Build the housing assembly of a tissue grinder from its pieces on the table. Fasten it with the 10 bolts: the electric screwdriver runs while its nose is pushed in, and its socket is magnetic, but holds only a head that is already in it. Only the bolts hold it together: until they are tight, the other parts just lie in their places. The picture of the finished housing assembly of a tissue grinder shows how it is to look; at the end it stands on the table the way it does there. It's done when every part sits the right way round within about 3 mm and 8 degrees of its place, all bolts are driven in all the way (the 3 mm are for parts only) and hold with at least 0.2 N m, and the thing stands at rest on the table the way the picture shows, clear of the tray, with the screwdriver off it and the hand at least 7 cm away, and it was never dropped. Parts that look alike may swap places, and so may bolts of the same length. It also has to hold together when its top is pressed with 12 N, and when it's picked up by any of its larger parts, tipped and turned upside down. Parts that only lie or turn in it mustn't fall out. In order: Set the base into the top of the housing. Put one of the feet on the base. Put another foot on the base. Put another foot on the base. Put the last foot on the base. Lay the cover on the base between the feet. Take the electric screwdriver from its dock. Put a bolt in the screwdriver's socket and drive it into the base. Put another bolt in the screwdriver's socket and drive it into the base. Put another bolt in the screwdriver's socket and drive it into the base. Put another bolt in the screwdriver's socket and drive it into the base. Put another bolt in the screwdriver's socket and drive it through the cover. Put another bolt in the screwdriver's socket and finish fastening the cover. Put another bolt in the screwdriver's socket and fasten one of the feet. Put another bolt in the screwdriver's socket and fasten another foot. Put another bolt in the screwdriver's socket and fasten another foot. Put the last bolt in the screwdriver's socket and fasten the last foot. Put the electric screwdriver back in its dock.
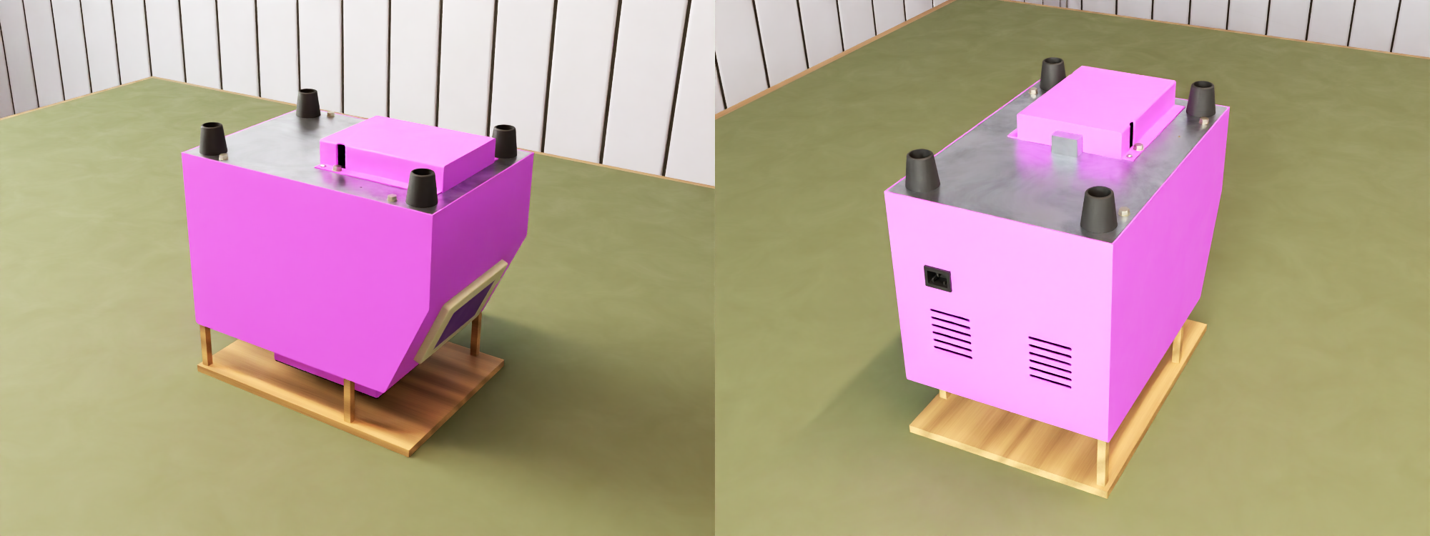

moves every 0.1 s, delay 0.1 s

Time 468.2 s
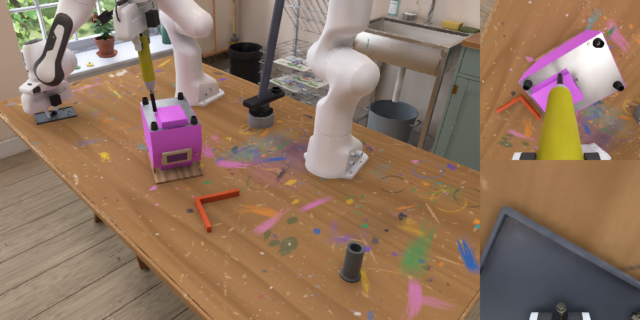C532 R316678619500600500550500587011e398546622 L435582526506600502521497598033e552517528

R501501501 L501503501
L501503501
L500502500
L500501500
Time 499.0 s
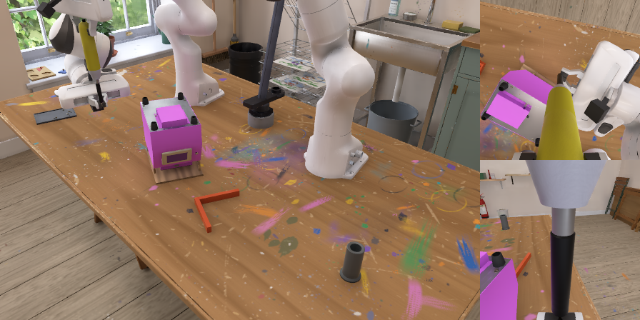C532 R402622520550516415414500449001e429526625 L401571519501600501422500562033e519534522

L499500500500511501500
L499500500500506501500
hold
hold
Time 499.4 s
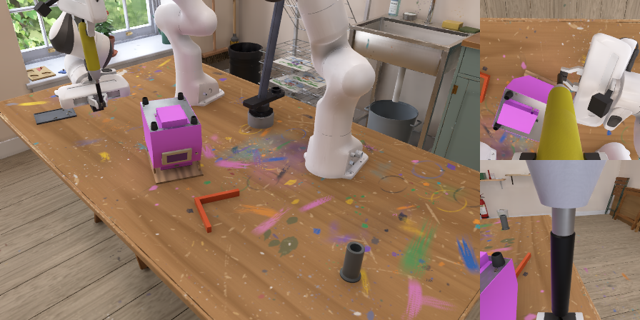C532 R402622520550516415414500449002e429526625 L401571519501600502431500573033e519534522

hold
hold
hold
hold
R501500500500500500510
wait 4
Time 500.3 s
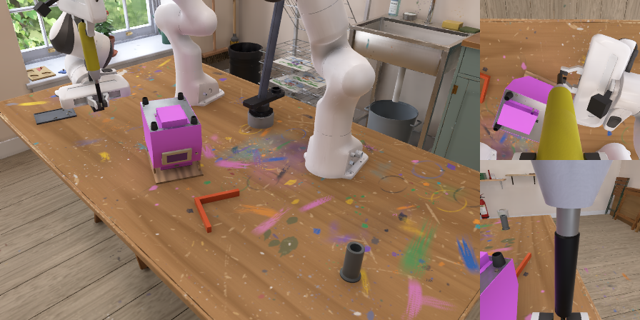C532 R402622520550516415414500449012e429526625 L401571519501600501431500573033e519534522

hold
hold
R500502500
R500505500
R500509500
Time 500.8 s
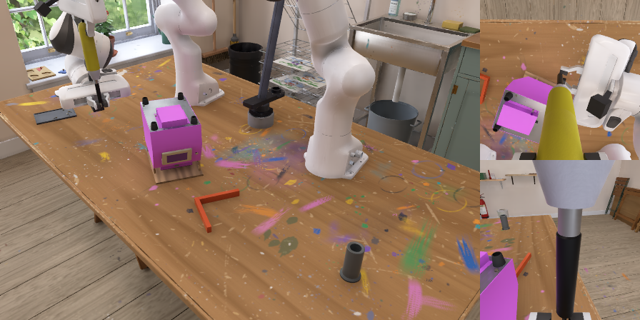C532 R402622520550516415414500449012e429526625 L401571519501600501431500573033e519534522

R499509500
R499507500
hold
hold
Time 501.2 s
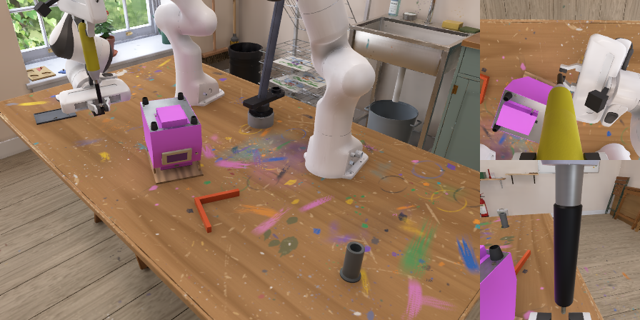C532 R402625519550516415414500449012e428527623 L401571519500600501431499573033e519534522

hold
hold
hold
hold
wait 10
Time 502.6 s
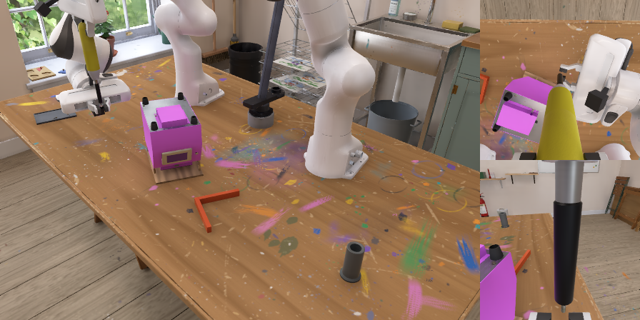C532 R402625520550516415414500449012e428527623 L401571519501600501431499573033e519534522

hold
hold
hold
hold
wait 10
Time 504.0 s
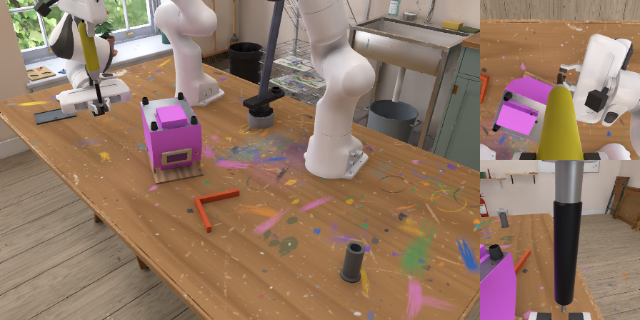C532 R402625520550516415414500449012e428527623 L401571519501600501431499573033e519534522

hold
hold
hold
hold
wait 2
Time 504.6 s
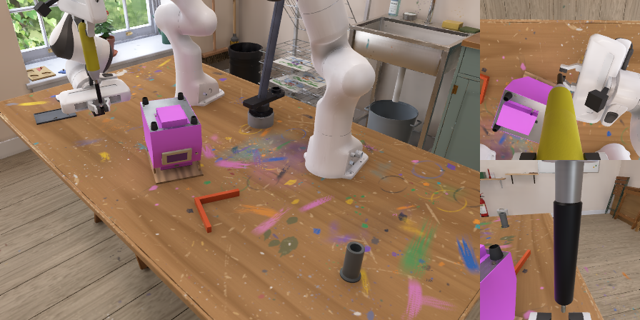C532 R402625520550516415414500449012e428527623 L401571519501600501431499573033e519534522

R500500501 L500499500500501500500
R497502506 L500497500500508500500
R493504511 L501495500500517500500
R487507518499499503500 L505494500500524500500
R485509523499498507500 L511495500499527501500
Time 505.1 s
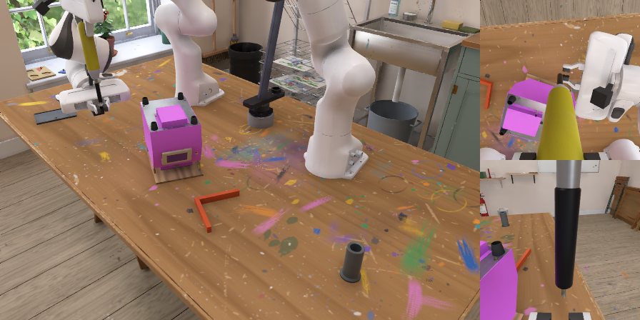C532 R400626522550516415414500449012e427527623 L401571519501600501441499581033e519534521

R482512527498497515500 L519497499499530502500
R480513528496495525500 L528499499499532502500
R476517534495491535500 L536501500498532501500
R472519541495487542500 L541501502498531501500
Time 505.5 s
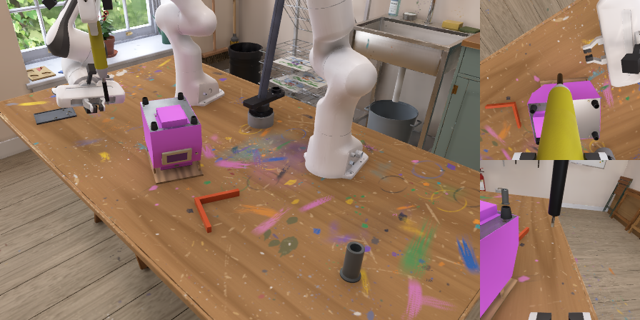C532 R393631533549524416419478446012e425526626 L409570519499600500483500599033e529527522

R469521545496483544500 L545502503498524501500
R468522546496480543500 L548502502499515501500
R467522545497478542500 L552503501499507500500
R467523545498476541500 L555502499
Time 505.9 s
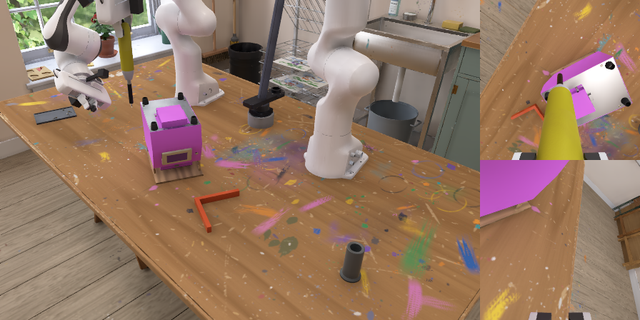C532 R381640552545549425463434435012e424525630 L428572519496600499519502598033e550518527

R468521542499472540500 L556501499500500499500
R468520541500470538500e498502498 L554500500
R469519540501468536500 L548502500
R469520542502467534500 L540504500
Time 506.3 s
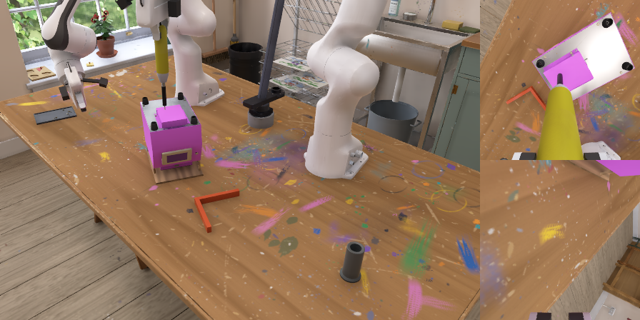C532 R367649570536571440533430437012e423525632 L451573519496600498522502598033e573515535

R469520543504465531500 L527507500
R470520542505463529500 L515506501
R471520542506461527500 L506504501
R473521542508460525500
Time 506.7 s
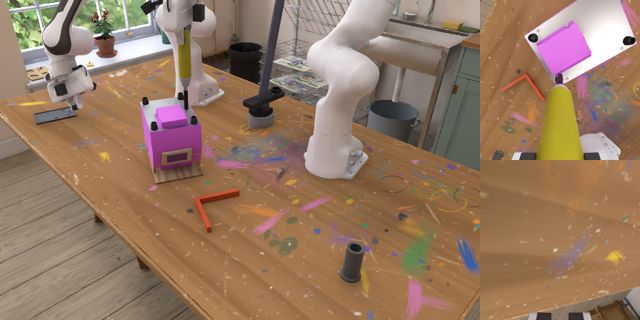C532 R354657589524588459587462469012e420526630 L464576519497600498521502598033e584517539

R472522543510459522500
R471521544511458520500e487513487
R471519542511460516500 L500499500
R474517536511464513500
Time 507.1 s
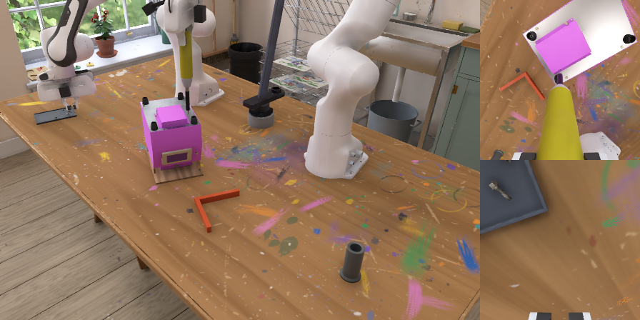C532 R342666607511598482596494527012e415531627 L464577519497600498521502598033e585517539

R480513527510473509500
R486509518507483506500 L500499500500501500500
R492505509504492503500
hold
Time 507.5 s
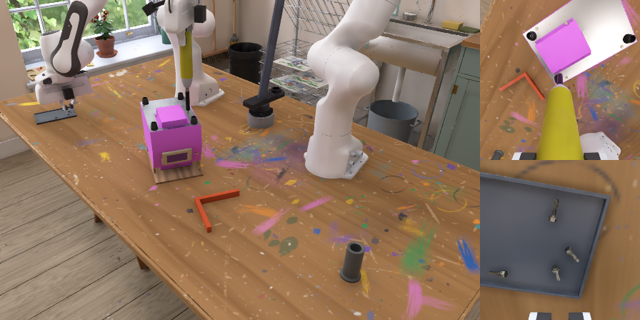C532 R333671620501600498577500564012e409535624 L464577519497600498522502598033e585517539

R500500500
hold
hold
hold
hold
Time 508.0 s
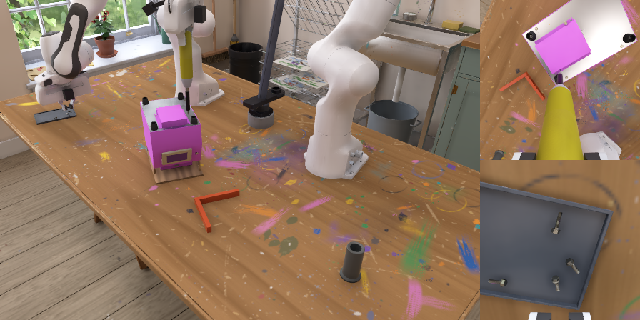C532 R333672621500600500576500565012e409536623 L464577519497600498522502597033e585517539

hold
hold
hold
hold
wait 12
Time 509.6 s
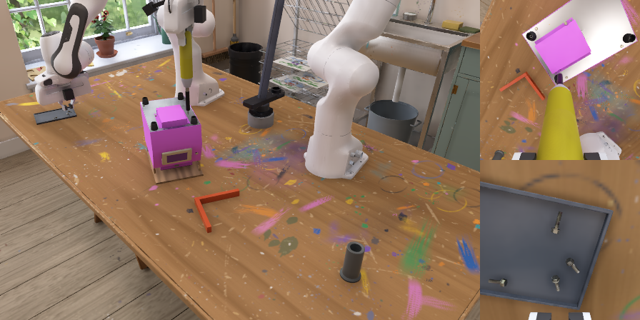C532 R333672621500600500576500565012e409536623 L464577519497600498522502597033e585517539

hold
hold
hold
hold
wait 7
